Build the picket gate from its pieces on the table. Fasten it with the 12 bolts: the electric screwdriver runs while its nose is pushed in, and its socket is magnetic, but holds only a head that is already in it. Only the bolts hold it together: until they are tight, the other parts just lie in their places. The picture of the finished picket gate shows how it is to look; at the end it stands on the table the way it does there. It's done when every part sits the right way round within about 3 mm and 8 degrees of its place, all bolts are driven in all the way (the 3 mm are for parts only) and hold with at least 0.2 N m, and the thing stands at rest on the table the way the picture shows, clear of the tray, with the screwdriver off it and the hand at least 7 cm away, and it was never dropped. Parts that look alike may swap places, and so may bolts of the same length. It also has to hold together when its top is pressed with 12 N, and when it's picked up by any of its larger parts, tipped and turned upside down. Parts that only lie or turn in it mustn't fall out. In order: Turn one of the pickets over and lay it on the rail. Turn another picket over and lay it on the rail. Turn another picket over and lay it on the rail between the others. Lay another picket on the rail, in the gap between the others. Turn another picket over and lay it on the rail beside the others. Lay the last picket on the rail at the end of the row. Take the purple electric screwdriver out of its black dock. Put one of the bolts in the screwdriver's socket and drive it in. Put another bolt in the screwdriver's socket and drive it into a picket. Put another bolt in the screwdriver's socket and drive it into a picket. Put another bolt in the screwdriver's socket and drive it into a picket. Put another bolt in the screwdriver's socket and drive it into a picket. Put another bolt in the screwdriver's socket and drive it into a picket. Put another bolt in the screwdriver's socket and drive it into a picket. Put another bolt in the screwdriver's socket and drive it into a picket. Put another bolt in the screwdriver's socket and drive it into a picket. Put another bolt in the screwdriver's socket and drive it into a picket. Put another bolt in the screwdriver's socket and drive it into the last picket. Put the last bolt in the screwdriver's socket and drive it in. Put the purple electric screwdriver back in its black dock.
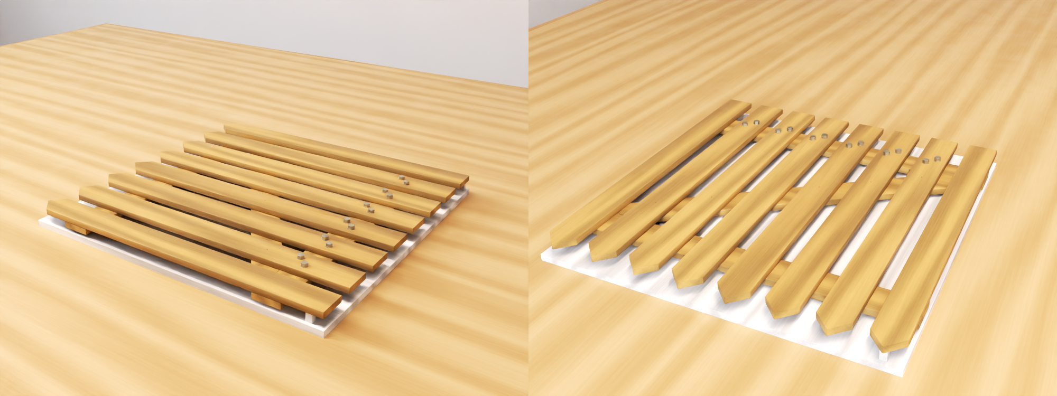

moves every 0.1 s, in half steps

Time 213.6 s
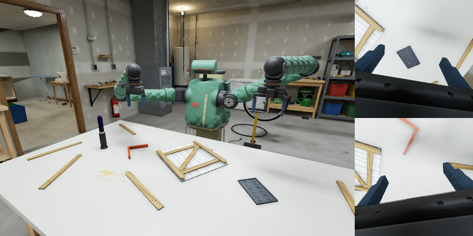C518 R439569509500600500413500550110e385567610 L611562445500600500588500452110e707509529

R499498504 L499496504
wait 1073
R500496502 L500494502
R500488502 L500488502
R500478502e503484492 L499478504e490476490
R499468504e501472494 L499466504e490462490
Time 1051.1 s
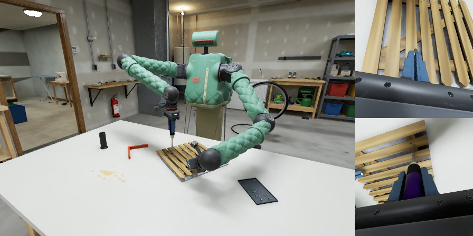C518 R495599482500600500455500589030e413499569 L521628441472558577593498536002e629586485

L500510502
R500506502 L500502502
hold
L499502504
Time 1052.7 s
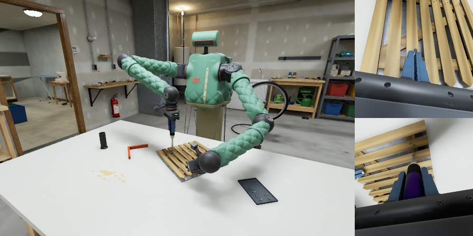C518 R495599482500600500455500589030e413500569 L521630441472557577594498535002e629587485

hold
hold
R499502504
R499500504
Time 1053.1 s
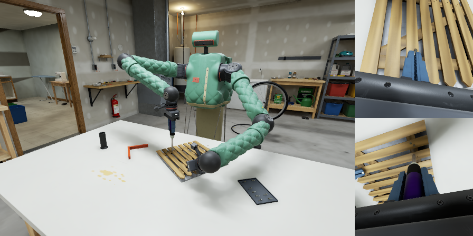C518 R495599482500600500455500589030e413499569 L521630441472557577594498535002e629587485

R499498504
R500498502
R500498502
hold
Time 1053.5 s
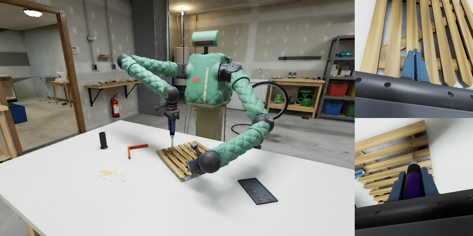C518 R495599482500600500455500589030e413499569 L521630441472557577594498535002e629587485

hold
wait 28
R499498504500498500500
R499498504500496500500
R499496504500496500500
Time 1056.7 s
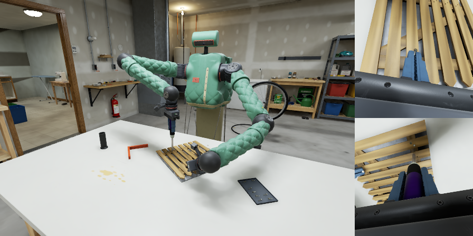C518 R495599482500600500454500589030e413499570 L521630441472557577594498535002e629587485

R500494502500496500500
R500490502
R500486502500498500500
R500484502
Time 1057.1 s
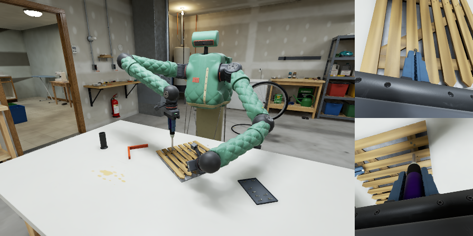C518 R495597482500600500452500588030e413499570 L521630441472557577594498535002e629587485

R499488504500498500500
hold
hold
R500496502
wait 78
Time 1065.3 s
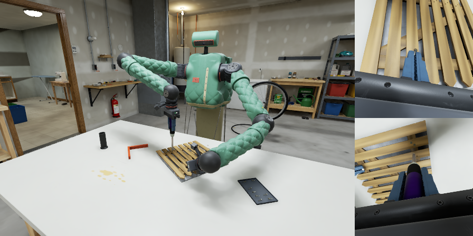C518 R495597482500600500451500587030e413498570 L521630441472557577594498535002e629587485

L500496502
L501490504
L501476504
L507464509500498502500
